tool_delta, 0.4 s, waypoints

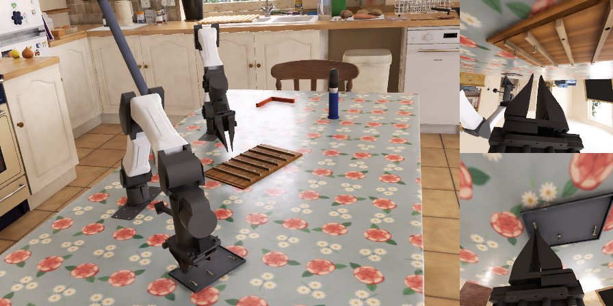R -145 605 834, 4 100 -2, 73 -1 68, 2. L -42 554 1391, 17 66 -73, 98 -8 16, 12. Camera 1389, -3 38 92, 100 7 0

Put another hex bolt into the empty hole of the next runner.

R501621474476501503498 L413534535467474531500
